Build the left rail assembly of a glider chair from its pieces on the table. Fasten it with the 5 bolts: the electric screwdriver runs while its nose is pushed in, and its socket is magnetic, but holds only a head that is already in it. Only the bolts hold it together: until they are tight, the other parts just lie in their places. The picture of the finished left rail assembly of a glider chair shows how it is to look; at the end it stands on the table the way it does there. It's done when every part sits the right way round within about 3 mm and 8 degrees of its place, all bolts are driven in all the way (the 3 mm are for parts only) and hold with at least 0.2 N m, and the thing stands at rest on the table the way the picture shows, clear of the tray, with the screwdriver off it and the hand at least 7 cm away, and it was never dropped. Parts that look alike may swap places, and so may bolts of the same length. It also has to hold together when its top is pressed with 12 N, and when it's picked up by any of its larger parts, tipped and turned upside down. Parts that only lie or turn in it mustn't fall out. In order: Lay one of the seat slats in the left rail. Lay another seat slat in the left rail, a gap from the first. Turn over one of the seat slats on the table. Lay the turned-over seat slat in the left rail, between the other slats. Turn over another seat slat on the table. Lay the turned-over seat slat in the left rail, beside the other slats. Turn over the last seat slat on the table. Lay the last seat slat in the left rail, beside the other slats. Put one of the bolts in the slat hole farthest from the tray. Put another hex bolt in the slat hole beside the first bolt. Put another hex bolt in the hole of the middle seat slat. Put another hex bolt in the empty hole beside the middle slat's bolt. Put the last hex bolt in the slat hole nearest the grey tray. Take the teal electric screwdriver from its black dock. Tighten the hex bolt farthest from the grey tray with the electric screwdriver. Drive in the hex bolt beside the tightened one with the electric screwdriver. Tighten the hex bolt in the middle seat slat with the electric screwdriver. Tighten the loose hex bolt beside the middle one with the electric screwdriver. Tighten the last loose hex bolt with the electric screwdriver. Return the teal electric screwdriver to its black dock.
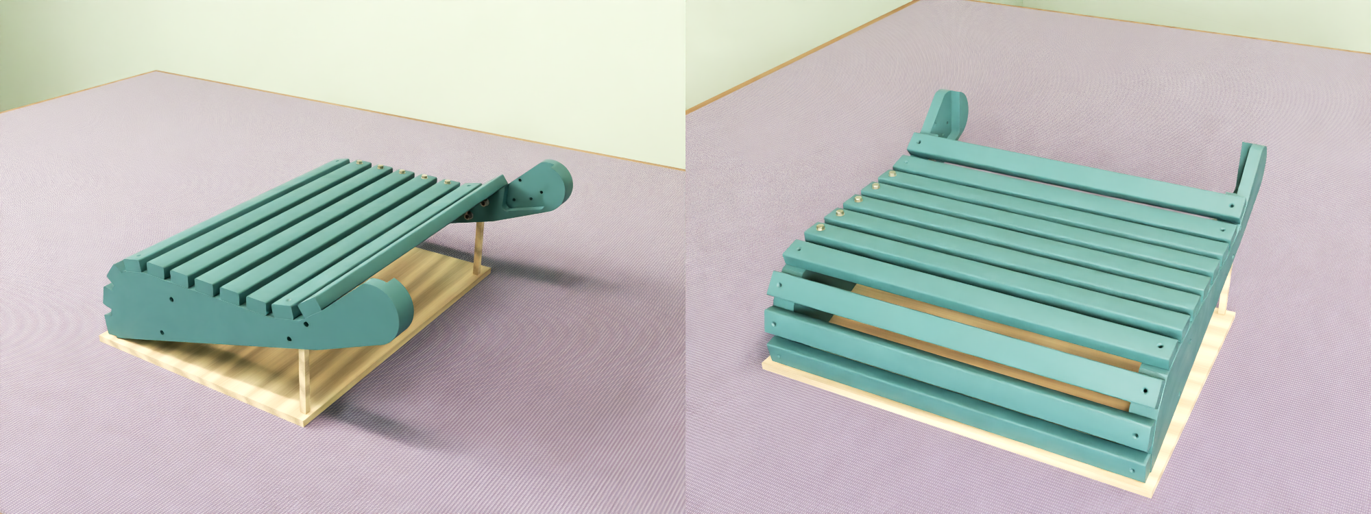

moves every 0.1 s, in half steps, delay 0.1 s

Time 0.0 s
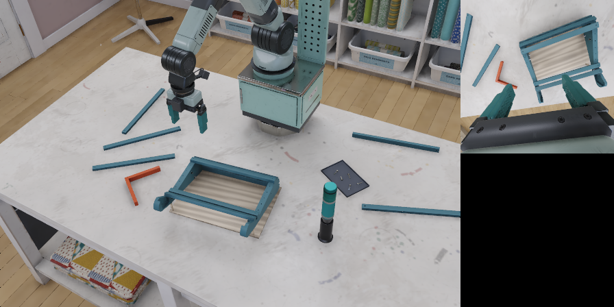C544 R455743536500600500586500450094e496642593

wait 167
R500496500
R498484500500498500500
R492480501500494500460
R479490508500486500460
R464508515500474500460
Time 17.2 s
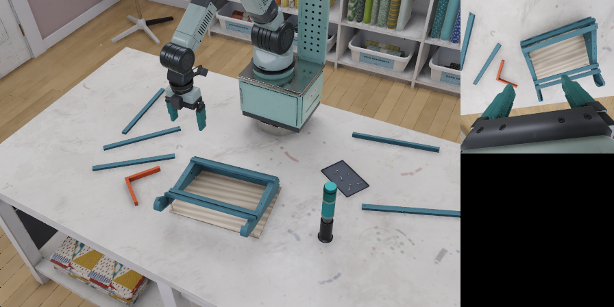C544 R454740536500600500588500452085e497642594

R449530521500462500460
R434546528500450500471
R424556532500444500500
R419560533500440500500
R419560535500438500500
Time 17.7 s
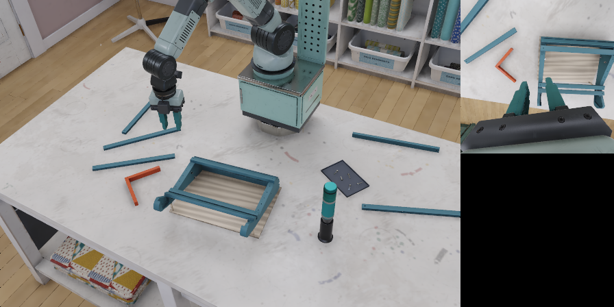C544 R436751543500600500600500496034e483648593

R417560535500436500500
R417560533500436500500
R418560531498438502500
R417562533498438502500
R417562535500436500500
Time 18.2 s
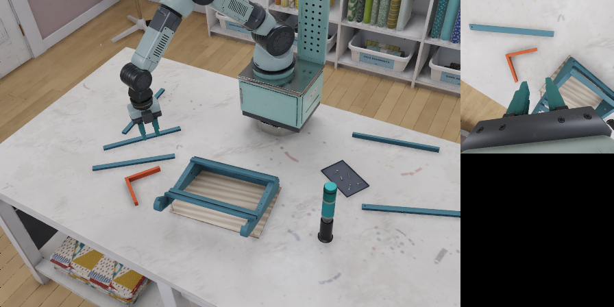C544 R414767552500600500586500551034e464661596

R417562533500436500500
R417562533500438502500
R417562533498436502500
R417562533498436500500
R416560531500438500500
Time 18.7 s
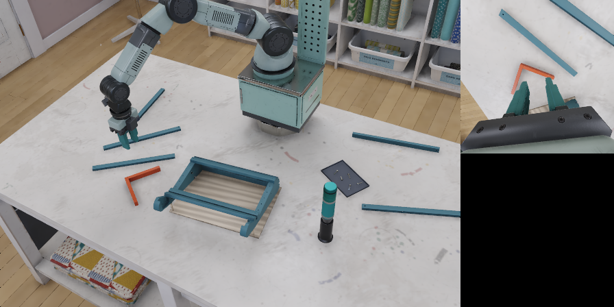C544 R395782560500600500550500587034e450675601

R414562532500438502500
R416562531500438502500
R422558530500442500500
R437546523498452500500
R453540519498462502500
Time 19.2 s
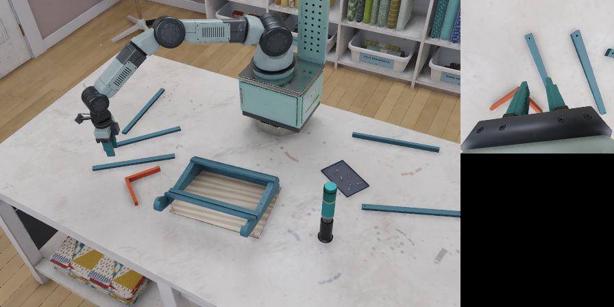C544 R374797568500600500498500600034e437701606

R473532511500478502500
R487526506
hold
hold
hold
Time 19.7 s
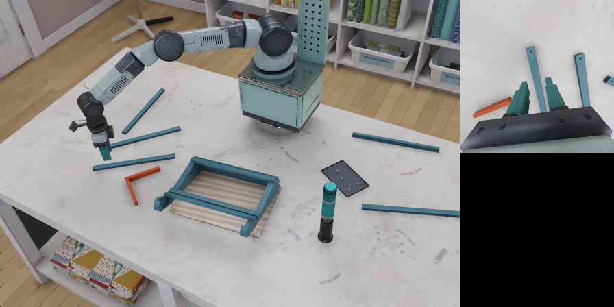C544 R369803571500600500485500599034e435713606

hold
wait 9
R500502500
R500510498
R500522498500498500500
R500536498
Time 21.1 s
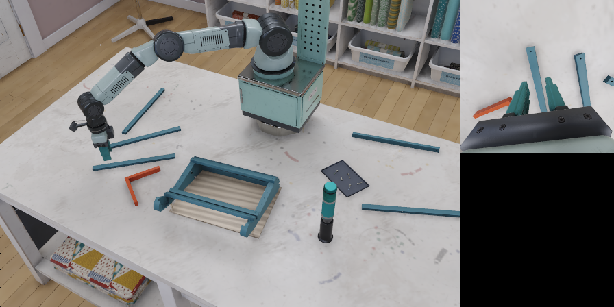C544 R369804570500600500485500599034e435714606

R500544498
R500540498
R500530498
R500520500
R500514500
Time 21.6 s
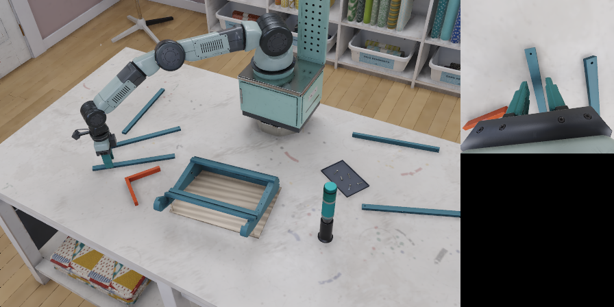C544 R368813570500600500484500599034e435722604

R500510500
R500508500500500500466
hold
hold
hold
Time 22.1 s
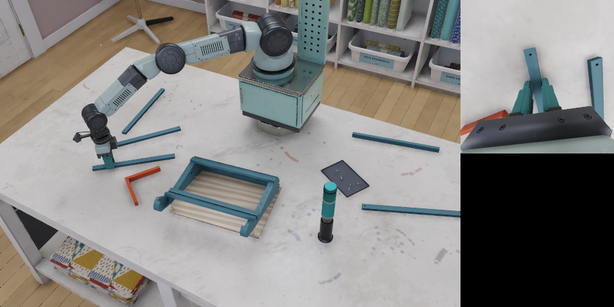C544 R368816570500600500484500599019e435724604

hold
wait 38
R500496500
R500482500500502500500
R502466500500506500500
R506454499500520500500
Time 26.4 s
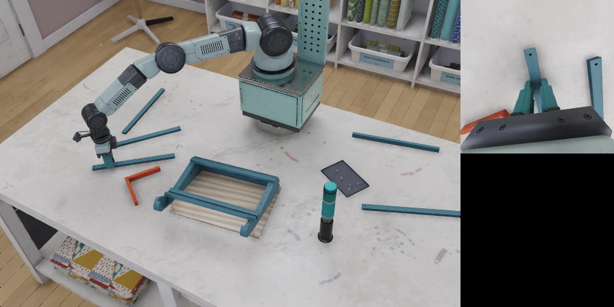C544 R368813570499600500485500599019e435721604

R511452496500536500500
R515460493500552498500
R519470491500562498500e510454488
R521474490500564500500
R525472490500566500500
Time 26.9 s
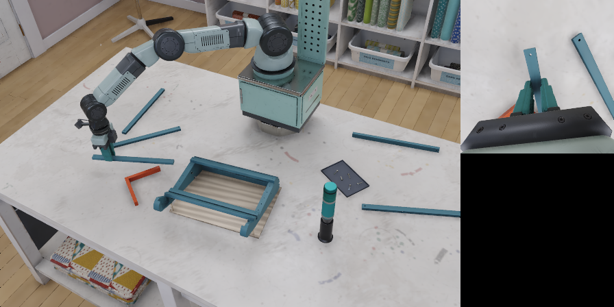C544 R372804568499600500526501597019e437707603

R534474486500568498500
R544476482502568498500
R557478480502568500500
R569480476500566500500
R582480471500566500500
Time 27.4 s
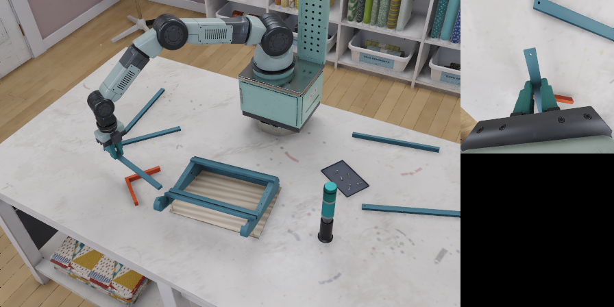C544 R383797564499600500577500564019e443692598

R596482467500566498500
R601482464500568498500
R601482464500568498500
R603480463502566498500
R605480463502566498500
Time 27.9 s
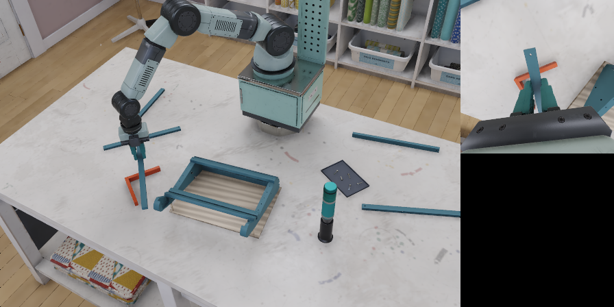C544 R405793556500600500599500515019e454678590

R603482463500566500500
R603482463500566500500
R607482461500568500500
R604482459500568498500
R602484459500566498500
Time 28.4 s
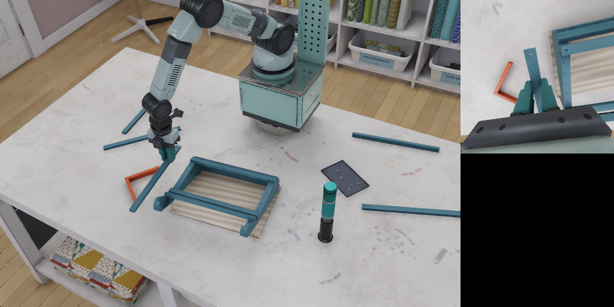C544 R433789546500600500589500455019e473666578

R602484459500566500500
R604486459500568500500
R604488459500568500500
R600490460500566500500
R604490455500568500500
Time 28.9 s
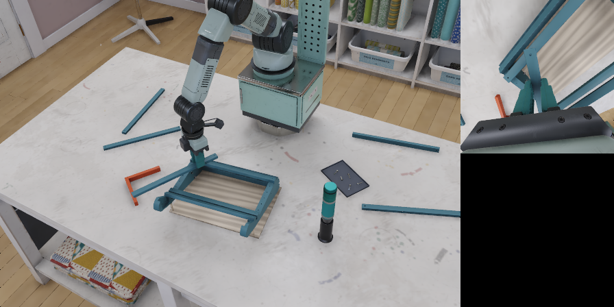C544 R462785535501600500542500409019e499659567

R602490455500568500500
R602490455500566498500
R598490456500562500500
R588492458500558500500
R571498467500548500500
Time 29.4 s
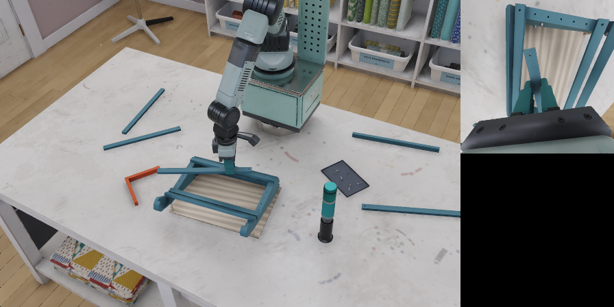C544 R489782523501600500484500401019e522659562

R551504477498534500500e551512491
R528516489500520500500
R513520496500508500500
R504514497
hold
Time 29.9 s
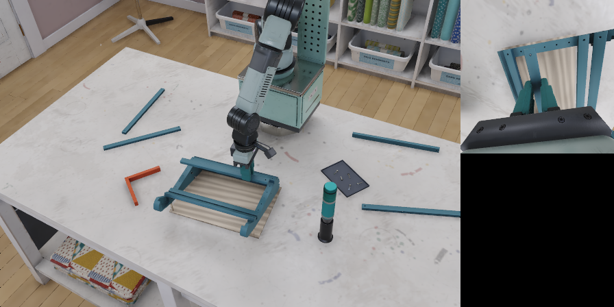C544 R498785519501600499463500407019e529662560

R498500500
R498498500500502500500
hold
R500500500
hold
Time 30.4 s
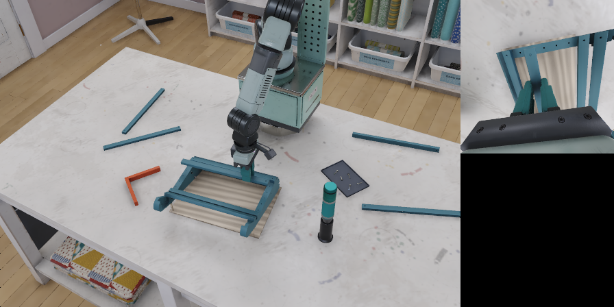C544 R498785519501600499462500408019e528662560

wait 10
R500504500
R502512500
R502524500
R504530499
R502530500
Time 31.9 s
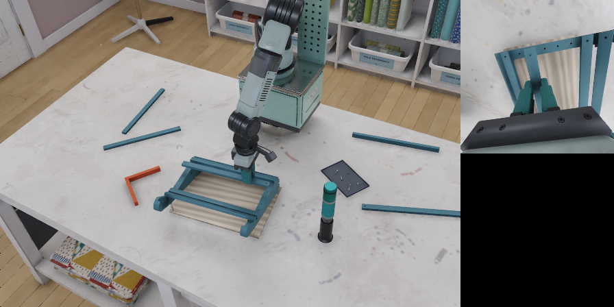C544 R499789519501600499462500407019e528665557

R500524500
R500514500
hold
hold
hold
hold
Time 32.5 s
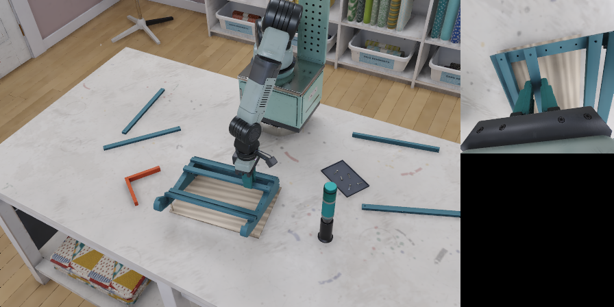C544 R499793519501600499462500408019e527667556

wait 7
R500502498
R499504496
R499506496
R500506498
R500506500
R500506500
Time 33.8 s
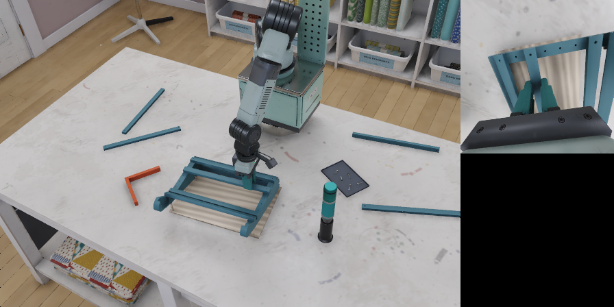C544 R499794518501600499462500408019e527668555

hold
R500504500
hold
hold
hold
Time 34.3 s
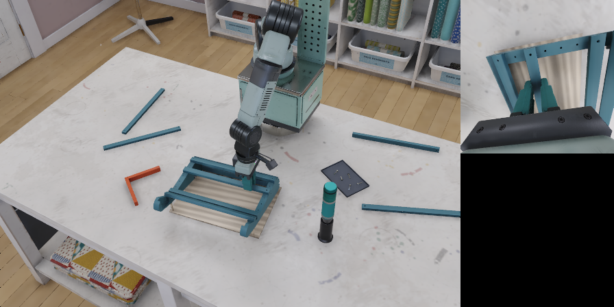C544 R499795518500600499462500408019e527669555

hold
hold
Re488498502
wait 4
R500500502
R500500502500500498515
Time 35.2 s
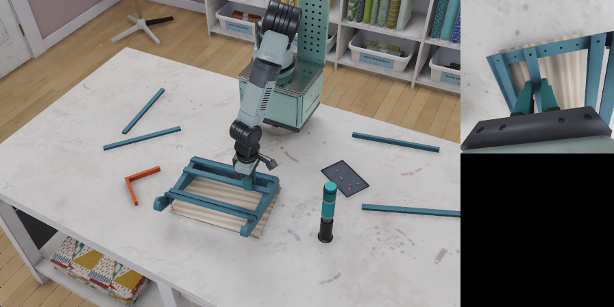C544 R499795518500600499462500408019e526669555

R500500500500500498505
hold
hold
hold
R500490500
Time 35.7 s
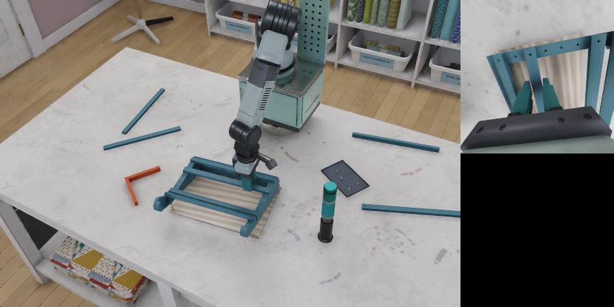C544 R499795518501600499462500407024e526669555

R500478500
R502472500
R500474500
R500482500
hold
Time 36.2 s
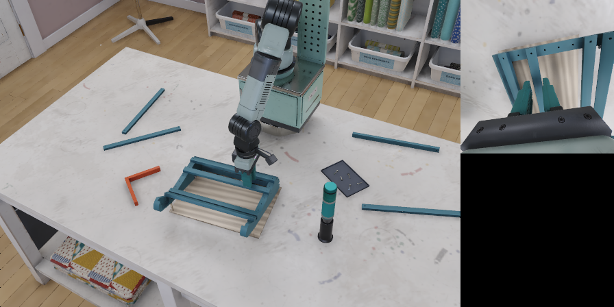C544 R498790518501600499462500408024e527665557

hold
hold
Re492498501
hold
hold
hold
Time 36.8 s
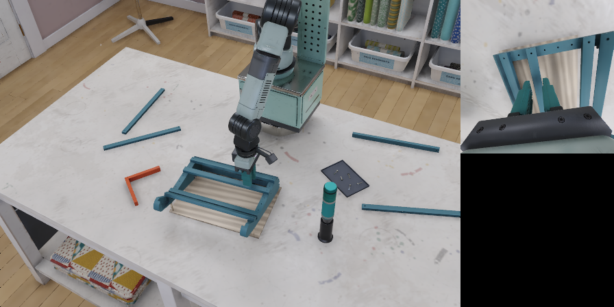C544 R499789518501600499462500408024e526665558

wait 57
R500496500
R502486502
R505476503500498500500
Re490482514
R502492500e472488511
Re463490509
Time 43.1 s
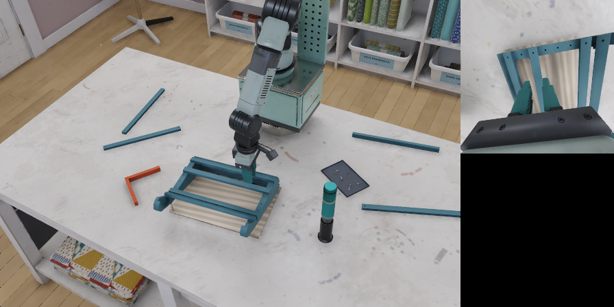C544 R499786519501600499463500407024e526662560

R504498501500498500511e469490510
R525498514500492500500
R548498528500484500500
R574504540500476500500
R590512547500470500500
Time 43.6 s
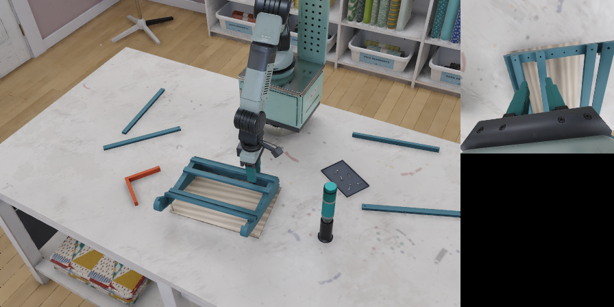C544 R504785521501600499468500405035e522659563

R597516552500468500500
R597518554500466500500
R597518554500466500500
R597518552500468500500
R599518553500466500500
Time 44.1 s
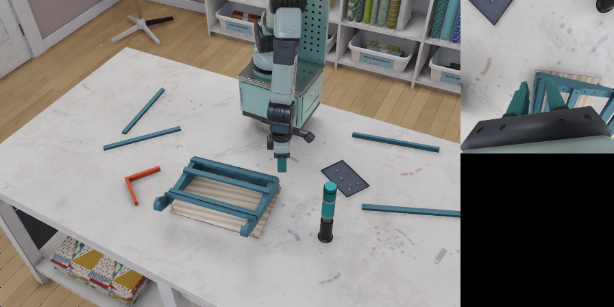C544 R528789534501600499496499400035e533656567

R599518553500466500500
R596516550500468500500
R597516552502468500500
R597516552502468500500
R597516552500468500500
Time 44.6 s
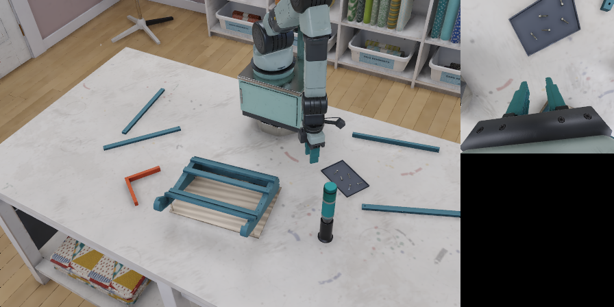C544 R554794548501600500526499404035e550657570

R597516552500468500500
R597516552500466500500
R599518551500466500500
R597518552500466500500
R599518551500466498500
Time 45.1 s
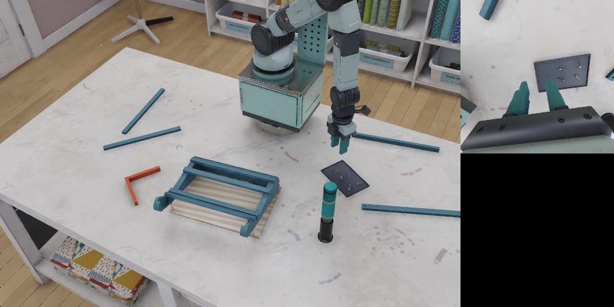C544 R579798562500600500554500416035e569660579

R599516551500468498500
R599516553500468500500
R599518553500468500500
R599518551500466500500e551528546
R599516551500466500500
